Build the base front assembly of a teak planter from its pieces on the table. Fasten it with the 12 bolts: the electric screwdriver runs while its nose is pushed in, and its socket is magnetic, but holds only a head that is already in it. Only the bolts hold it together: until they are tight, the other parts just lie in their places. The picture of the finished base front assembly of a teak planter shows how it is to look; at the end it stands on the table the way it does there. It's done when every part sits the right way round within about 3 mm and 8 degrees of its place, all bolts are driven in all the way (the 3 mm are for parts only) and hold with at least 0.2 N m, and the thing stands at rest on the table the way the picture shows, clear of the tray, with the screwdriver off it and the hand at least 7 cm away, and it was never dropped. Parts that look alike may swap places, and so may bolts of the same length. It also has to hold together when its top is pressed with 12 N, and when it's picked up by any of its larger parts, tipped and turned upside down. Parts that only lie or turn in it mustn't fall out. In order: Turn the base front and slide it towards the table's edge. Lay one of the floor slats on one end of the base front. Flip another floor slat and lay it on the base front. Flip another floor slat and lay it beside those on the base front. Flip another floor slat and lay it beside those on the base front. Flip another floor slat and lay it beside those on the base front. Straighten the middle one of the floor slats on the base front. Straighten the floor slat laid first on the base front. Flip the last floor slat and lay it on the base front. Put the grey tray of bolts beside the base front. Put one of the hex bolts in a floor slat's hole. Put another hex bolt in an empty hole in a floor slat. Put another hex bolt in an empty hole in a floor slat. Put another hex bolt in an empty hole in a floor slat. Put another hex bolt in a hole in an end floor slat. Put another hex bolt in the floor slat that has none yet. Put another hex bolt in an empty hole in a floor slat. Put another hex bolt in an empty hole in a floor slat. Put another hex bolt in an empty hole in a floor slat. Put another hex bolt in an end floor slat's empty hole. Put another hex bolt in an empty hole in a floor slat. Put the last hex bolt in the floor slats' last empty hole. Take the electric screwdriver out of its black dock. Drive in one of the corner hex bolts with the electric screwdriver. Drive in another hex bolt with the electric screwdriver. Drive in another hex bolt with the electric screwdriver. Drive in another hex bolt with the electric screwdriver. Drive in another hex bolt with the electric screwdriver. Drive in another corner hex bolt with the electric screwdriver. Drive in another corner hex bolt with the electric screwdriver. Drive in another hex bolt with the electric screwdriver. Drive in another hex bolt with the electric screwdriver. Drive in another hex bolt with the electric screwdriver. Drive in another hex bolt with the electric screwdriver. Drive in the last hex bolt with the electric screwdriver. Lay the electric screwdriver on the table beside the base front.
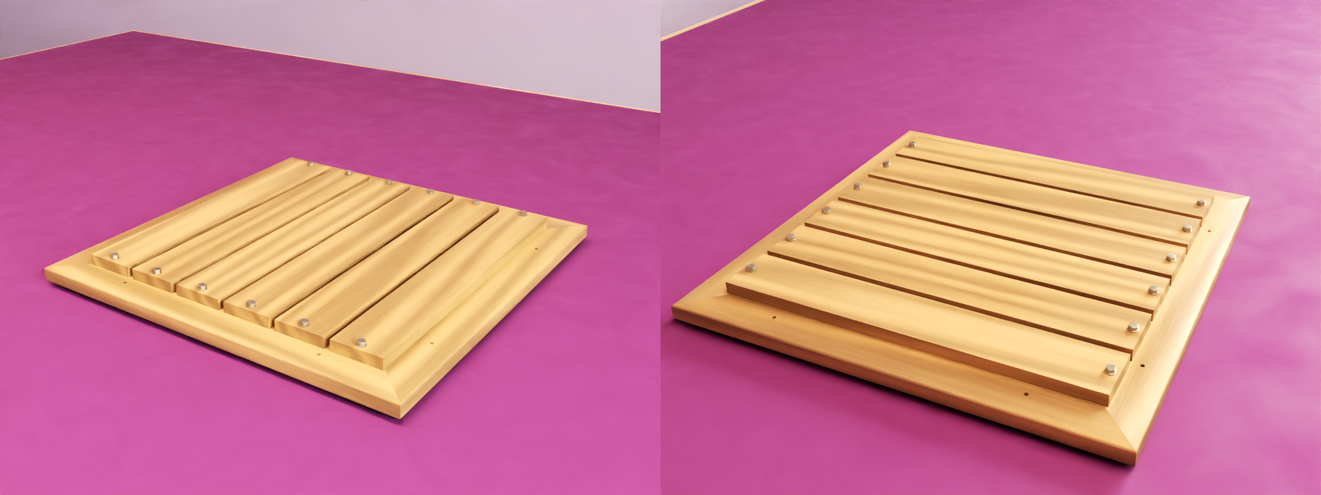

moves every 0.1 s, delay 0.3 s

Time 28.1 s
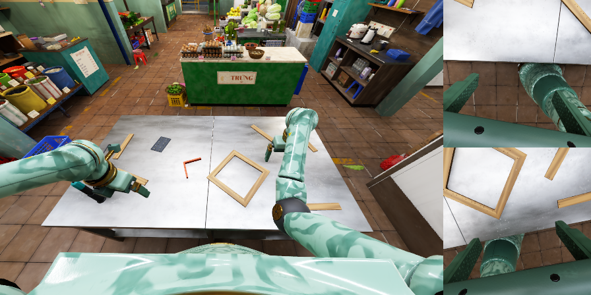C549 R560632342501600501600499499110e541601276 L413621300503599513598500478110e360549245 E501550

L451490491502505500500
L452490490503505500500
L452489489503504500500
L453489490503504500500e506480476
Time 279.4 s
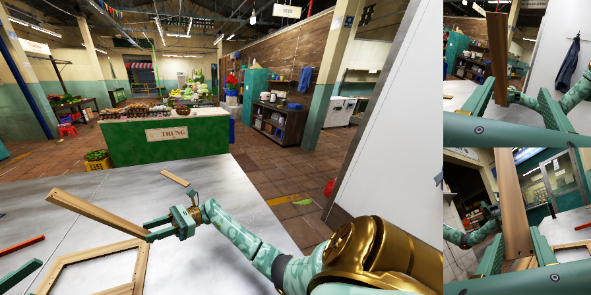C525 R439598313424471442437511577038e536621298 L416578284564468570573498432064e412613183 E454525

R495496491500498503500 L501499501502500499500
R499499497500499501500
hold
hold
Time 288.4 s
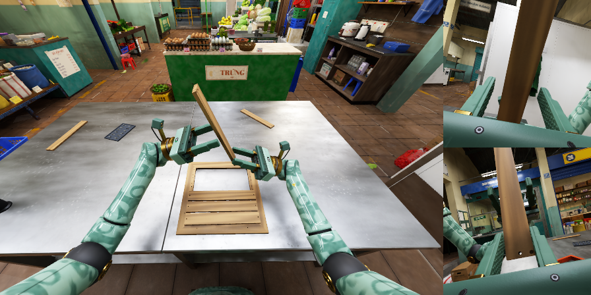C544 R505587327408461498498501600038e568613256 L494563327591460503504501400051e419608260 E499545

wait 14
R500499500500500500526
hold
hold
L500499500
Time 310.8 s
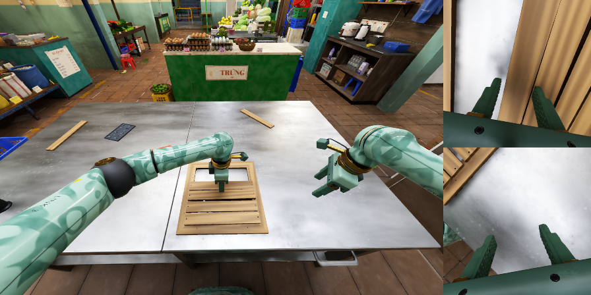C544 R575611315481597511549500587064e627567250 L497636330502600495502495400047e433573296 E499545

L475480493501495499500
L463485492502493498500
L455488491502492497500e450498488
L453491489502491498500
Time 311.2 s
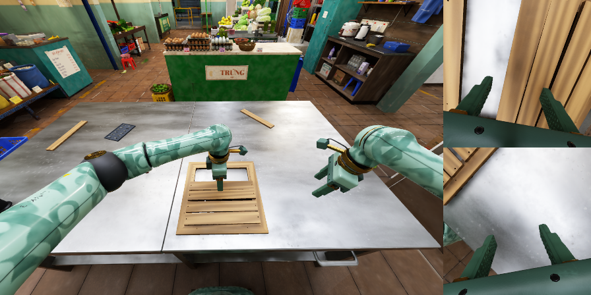C544 R575611315481597511549500587064e627567250 L493627329504600496504496400072e424568297 E499545

L453493488501492498500
L453493490501492498500
L450494492501491497500
L450493491501491497500
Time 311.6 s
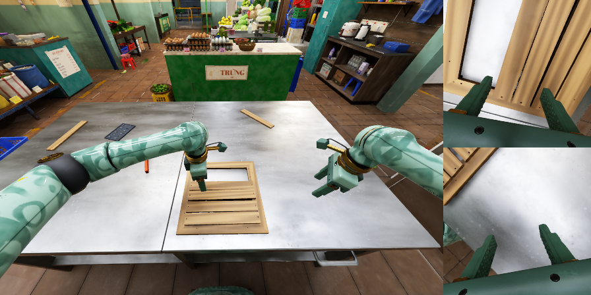C544 R575611315481597511549500587064e627567250 L474622325507600501516500401072e403567290 E499545

L452491490501491497500
L453491490502491498500
L452492489502491498500
L451492488501492497500
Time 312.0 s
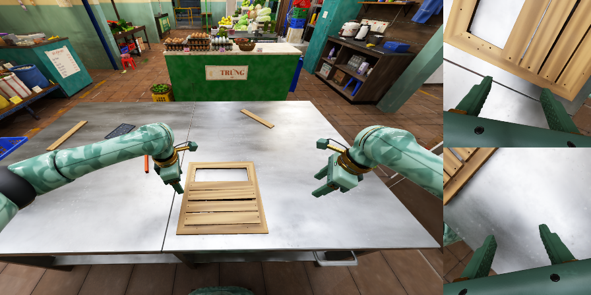C544 R575611315481597511549500587064e627567250 L454619321512599504528501404072e384564278 E499545

L451492488501491496500
L454492489501491497500
L457491490501492497500
L465492492501494498500
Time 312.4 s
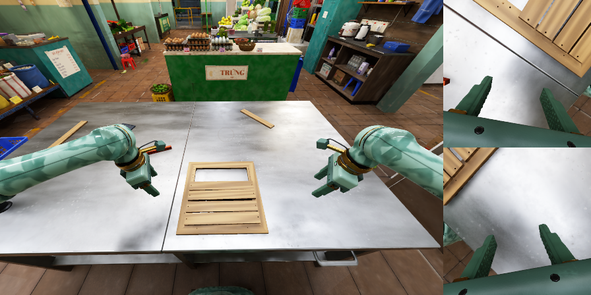C544 R575611315480597511549500587064e627567250 L433615316515598509540502409072e369558260 E499545

L474495495500496498500
L485498497500497499500
hold
hold
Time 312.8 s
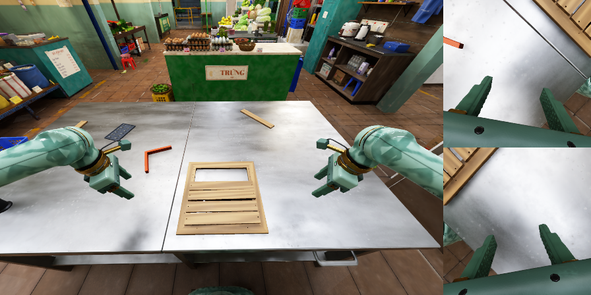C544 R575611315481597511549500587064e627567250 L417612312518598512550502413072e363552247 E499545

hold
hold
hold
hold
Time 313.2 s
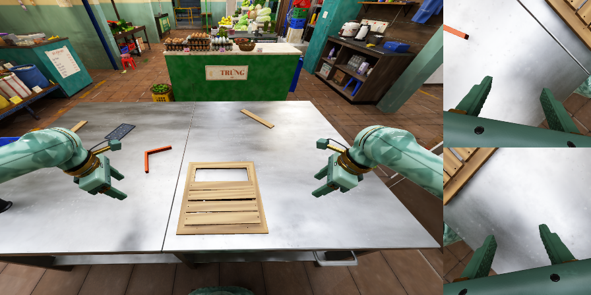C544 R575611315481598511549500587064e627567250 L414612312518597513552501414072e362552246 E499545

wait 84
B500502501
B501510506
B503521513
R497499500500500499500 B504532520
B504542526
B504551532
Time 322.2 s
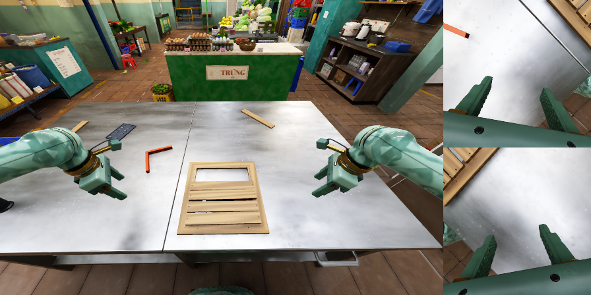C544 R575612315480597511549500587064e624567252 L414611312518598513552502414072e359552245 E499545

B505557535
B506560537
B506561538
B505559536
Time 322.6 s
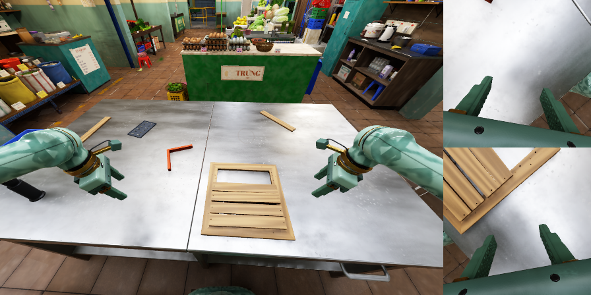C544 R575611315481598511549500587064e623568253 L414612312518598513552502414072e358552244 E499545

B505554533
B504547529
B504538524
B503528517
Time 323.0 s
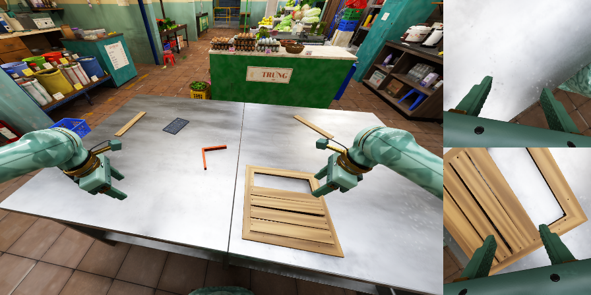C544 R575611315481598511549500587064e624568252 L414612312518597513552501414072e359552244 E499545

B502516510
R502500499 L502499499 B502508505
B505511507
B509522515
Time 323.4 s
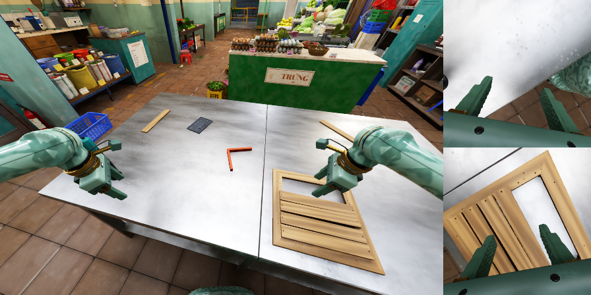C544 R575611315481598511549500587064e627568251 L414612312519597513552501414072e362552245 E499545

B514534524
B518543530
B521551535
B522557539
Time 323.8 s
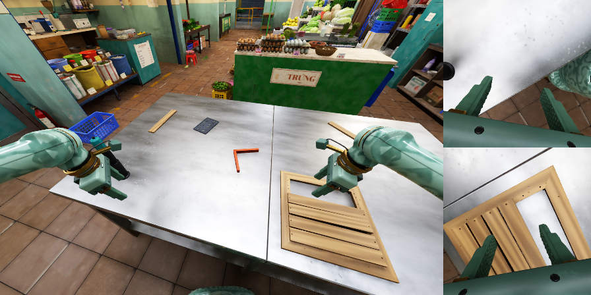C544 R575612315481597511549500587064e626567251 L413611312518598513552502414072e360552246 E499545

B523560541
B523559540
B521553537
B519547532
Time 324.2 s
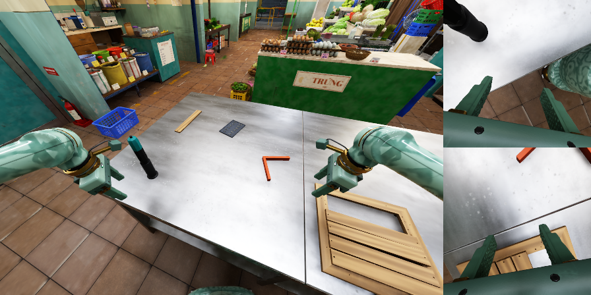C544 R575611315481598511549500587064e623567254 L414612312518598513552502414072e358552245 E499545

B516537525
B511526518
B506513510
B503506505
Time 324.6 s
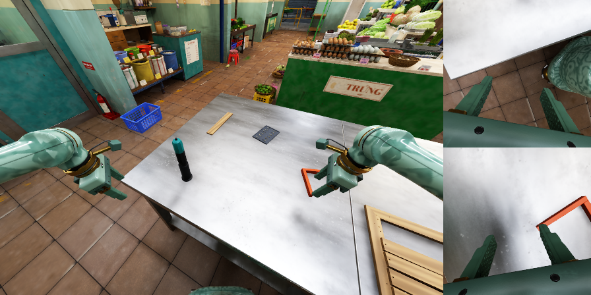C544 R575611315481598511549500587064e625567252 L414612312518597513552501414072e360552245 E499545

B505507505
B509512509
B514518514
B518524518
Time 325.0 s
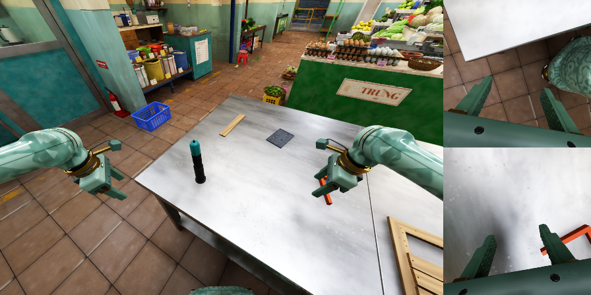C544 R575611315481598511549500587064e626568252 L414611312518597513552502414072e361552246 E499545

B521528521
B524532524
B526535526
B527537528
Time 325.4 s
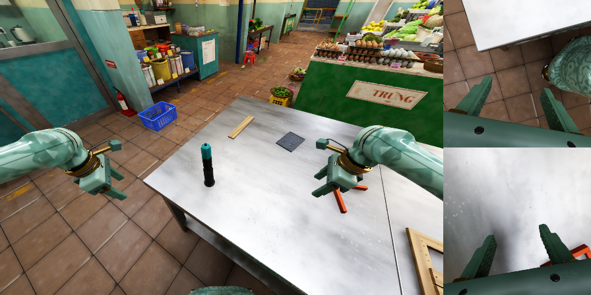C544 R575611315481598511549500587064e625567253 L414612312518598513552502414072e360552246 E499545

B528538529
B528538529
B528537528
B526535526
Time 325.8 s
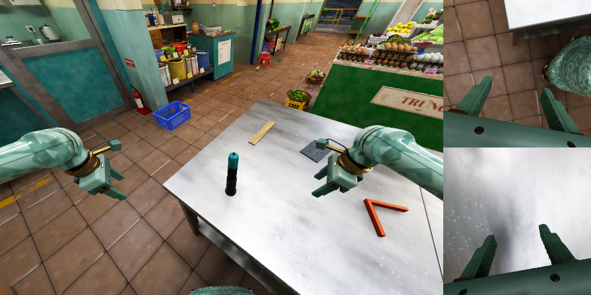C544 R575611315481598511549500587064e625567253 L414612312518598513552501414072e360552246 E499545

B523531524
B520527520
B517522517
B513516513
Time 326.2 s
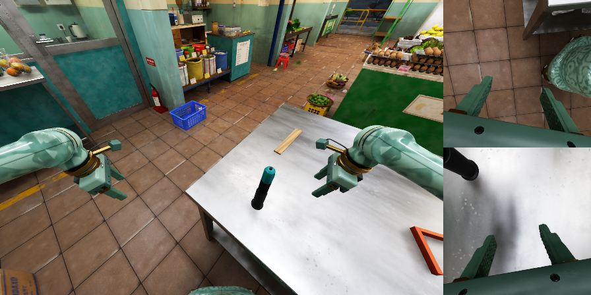C544 R575611315481598511549500587064e626567252 L414612312518597513552501414072e360552245 E499545

B508510508
hold
hold
hold
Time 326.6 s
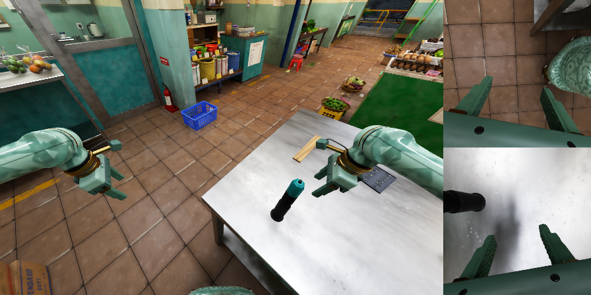C544 R575611315481598511549500587064e627567251 L414612312519597513552501414072e362552245 E499545

hold
hold
hold
hold
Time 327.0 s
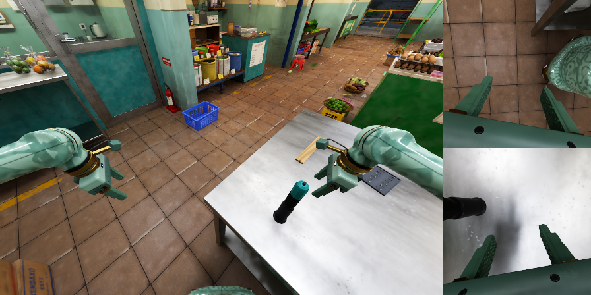C544 R575611315481598511549500587064e627568251 L414612312518597513552501414072e362552246 E499545

hold
hold
hold
hold
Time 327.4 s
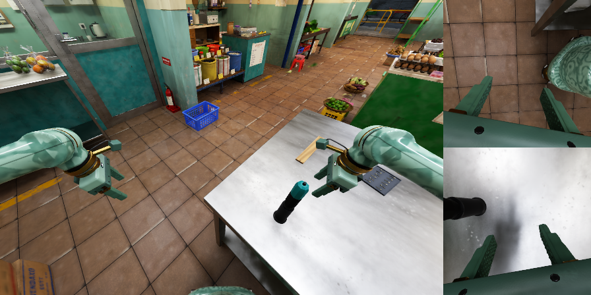C544 R575611315481598511549500587064e627567250 L414612312518597513552501414072e362552246 E499545

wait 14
R500500500500500500508
R502500504500504499500
R506501509500509499500
R511501519500518498500
R515501528500526497500
R517502533500529496500
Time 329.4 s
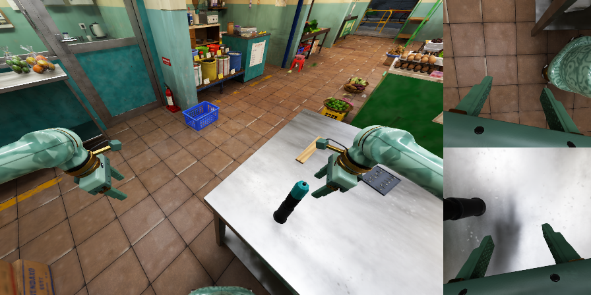C544 R576611316482598512553499585072e627568251 L414612312518597513552501414072e362552246 E499545

R517503534501530496500
R517502535502531497500
R518502536503532497500
R518503536504532497500
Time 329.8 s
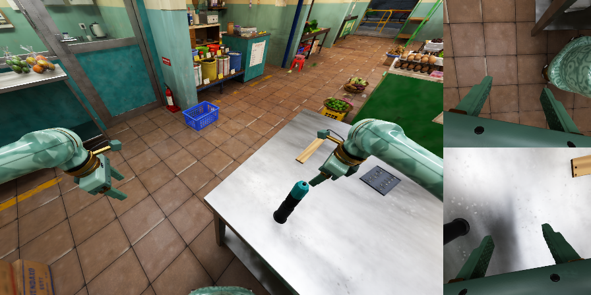C544 R582613328492598516580497561072e623570259 L414612312518598513552501414072e362552246 E499545

R517504535505533497500
R517504535506533497500
R519502537507532498500e480507521
R520502538509532499500
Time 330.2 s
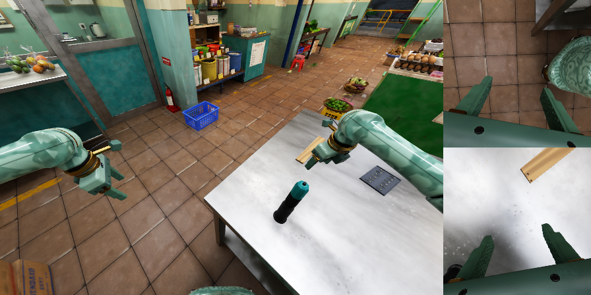C544 R590614343504598520598492518072e616572268 L414612312518598513552502414072e362552246 E499545

R519503537510532499500
R519503536510532498500
R520503535511531499500
R518506531511527499500
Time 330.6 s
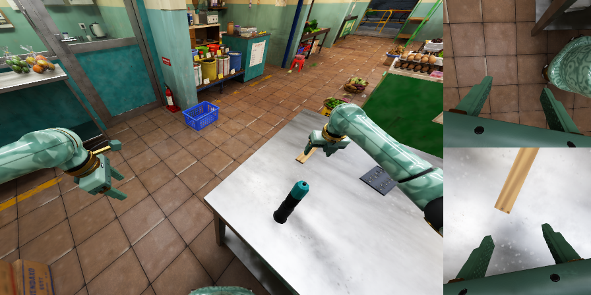C544 R598616358517595525595491470072e607574277 L414612312518598513552501414072e362552246 E499545

R514510525510522499500
R508517516507515499500
R503524508504508499500
R501522503
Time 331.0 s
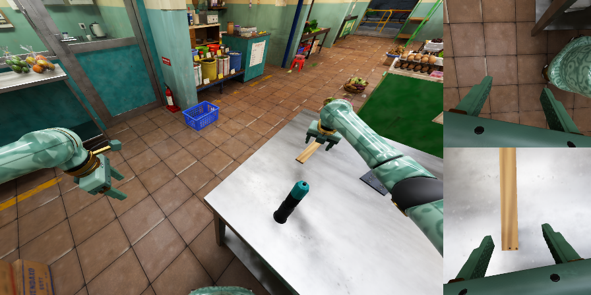C544 R605618371529592527574497433072e597573286 L414612312518598513552502414072e362552246 E499545

R501516501
R500509500
hold
hold
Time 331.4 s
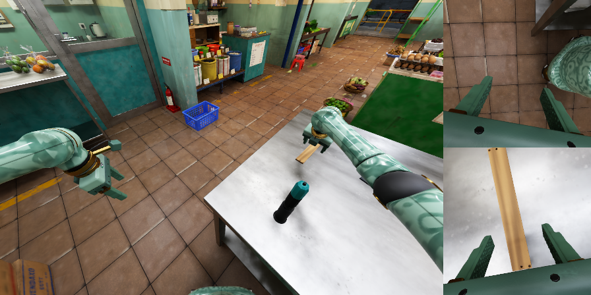C544 R607627375533590528566499425072e593575288 L414612312518598513552501414072e362552246 E499545

hold
hold
hold
hold
hold
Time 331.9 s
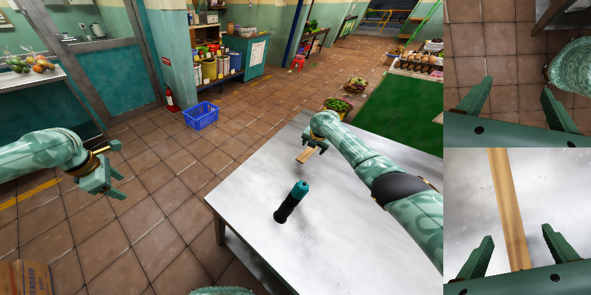C544 R607628375533590528566499425072e593575288 L414612312518597513552501414072e362552246 E499545

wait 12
R500500500500500500490
R499503500
R498508501
R496514502
R494519504
R495519503
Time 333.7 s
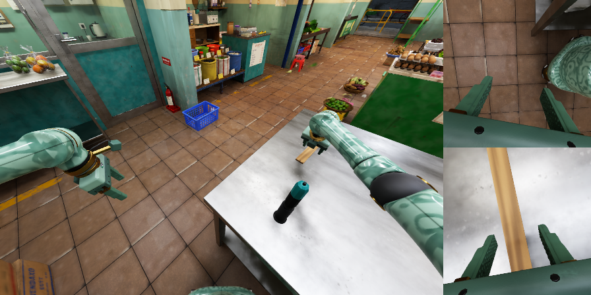C544 R606630375533590528566499425062e592575288 L414612312518597513552501414072e362552246 E499545

R498517501
R500512500
R500507499
R500503500
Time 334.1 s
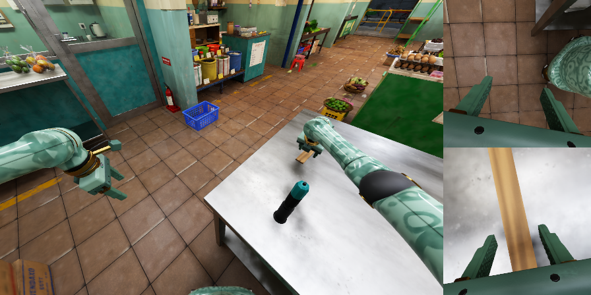C544 R605638376533590528566499425062e587576290 L414612312518598513552501414072e362552246 E499545

hold
R500499500500500501500
R500499499500501501460
R500499499500501500460
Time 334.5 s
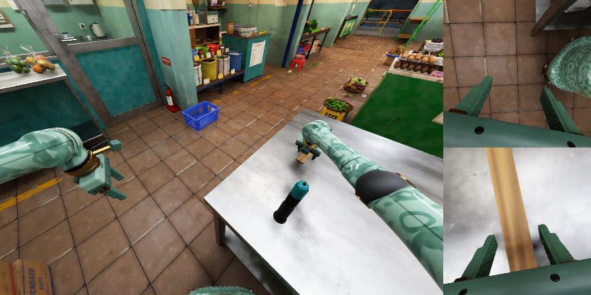C544 R605640376533590528566499425062e586577290 L414612312518597513552501414072e362552246 E499545

R500500499500500500460
R500499500500499500490
R500499500500500500490
R500499500500500500490
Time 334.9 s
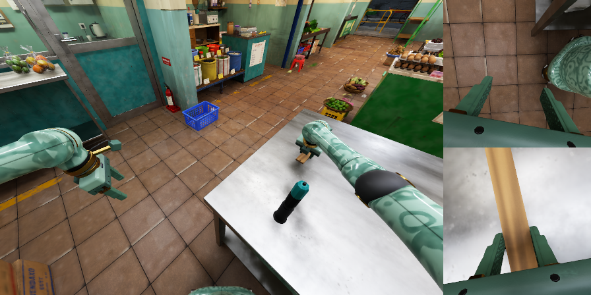C544 R605640376532590528566500425038e586577290 L414612312518597513552501414072e362552246 E499545

hold
hold
hold
hold
hold
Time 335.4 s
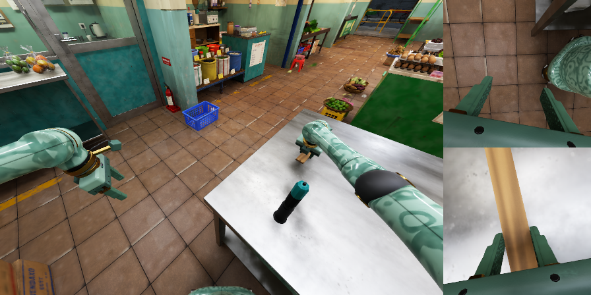C544 R605640376532590528566500425038e586577290 L414612312518597513552501414072e362552246 E499545

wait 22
R500497500
R500492500
R500484500
R499474499
R499466499
R499461499e513490498
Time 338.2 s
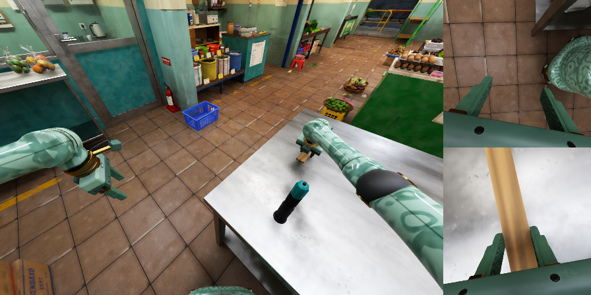C544 R604637376532590528566500425038e588576290 L414612312518598513552501414072e362552246 E499545

R499459498500499500500
R500458497499497500500
R500465493496492500500
R499479487494484501500
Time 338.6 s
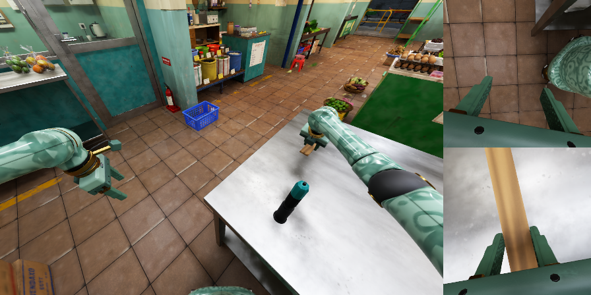C544 R604622376532590529567500426038e593573289 L414612312518597513552501414072e362552246 E499545

R498491482492477501500
R498499479491474502500
R498504478490474502500
R498505476491472502500
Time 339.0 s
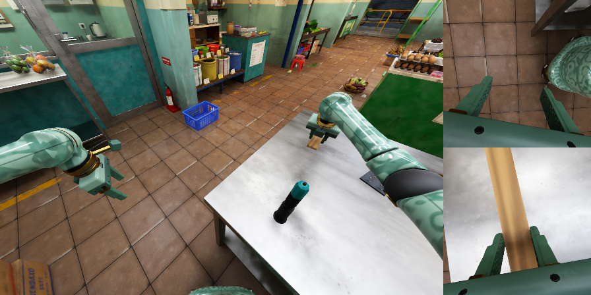C544 R604612371525592528581496442038e600571285 L414612312518597513552501414072e362552246 E499545

R498505475492471502500
R497505475493470503500
R496504475494470503500
R497504475495470504500
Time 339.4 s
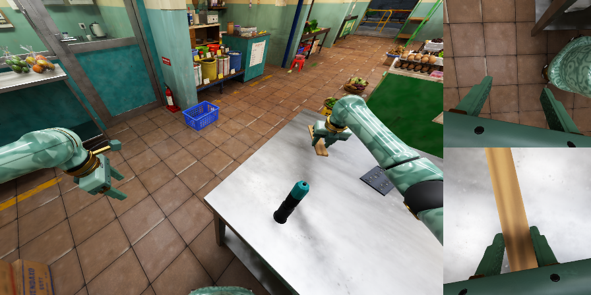C544 R603613362512596524598493479038e607573279 L414612312518597513552501414072e362552246 E499545

R497504474495469504500
R498503475496469504500
R498502475498470505500
R498502476499471505500
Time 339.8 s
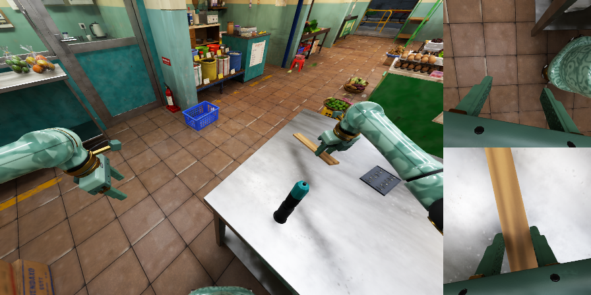C544 R602615353498598519597497524038e613573271 L414612312518597513552501414072e362552246 E499545

R498503476500472505500
R497503475501471506500
R497504474502470507500
R497503475502470507500
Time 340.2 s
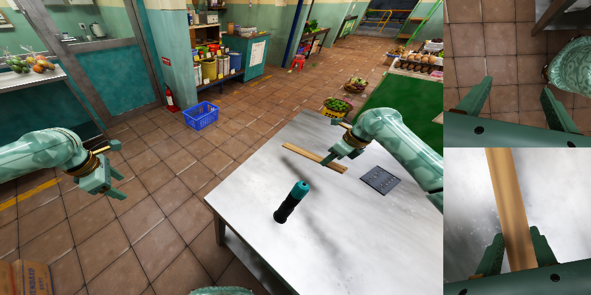C544 R600616343485598514578504562038e618573264 L414612312518597513552501414072e362552246 E499545

R498503476503471507500
R498502477505473507500
R497502477506474507500
R498502478506474507500
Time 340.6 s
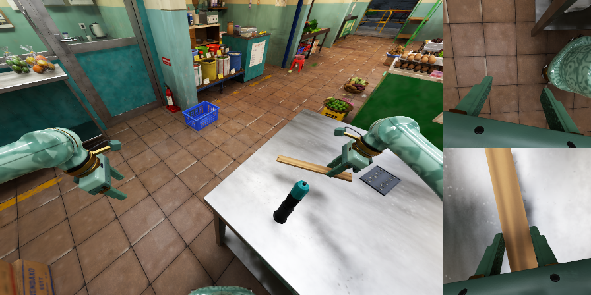C544 R599618333471595507544507589038e622573256 L414612312518597513552501414072e362552246 E499545

R498503481504477507500
R498502486503483505500
R499501491502490503500
hold
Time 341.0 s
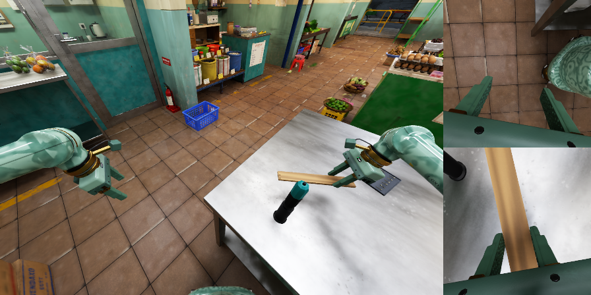C544 R598619324459591502508502600038e625573250 L414612312518597513552501414072e362552246 E499545

hold
hold
hold
hold
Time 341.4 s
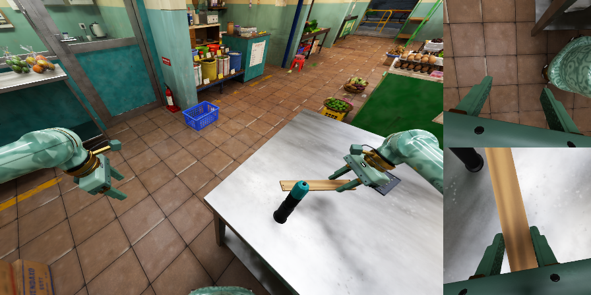C544 R597619321457590500499500600038e625573248 L414612312518597513552501414072e362552246 E499545

hold
B499499499
B496495496
B491488491
B486482486
B481476482
B476471478
